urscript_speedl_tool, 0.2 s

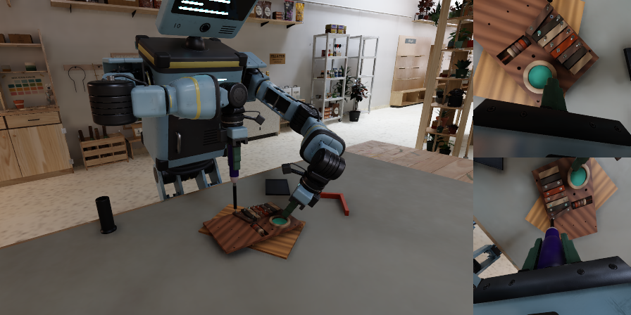R -17 274 770, 0 100 0, 39 0 -92, 34. L 141 428 731, -48 85 24, 44 0 90, 0. Base. Camera 472, -1 31 95, 100 3 0

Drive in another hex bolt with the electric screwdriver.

speedl(in_tool([0.000, 0.000, 0.000, 0.00, 0.00, 0.00]), a=5) # right
rq_move(208) # right
speedl(in_tool([0.000, 0.000, 0.000, 0.00, 0.00, 0.00]), a=5) # left
rq_move(255) # left
set_base([0.000, 0.000, 0.00])
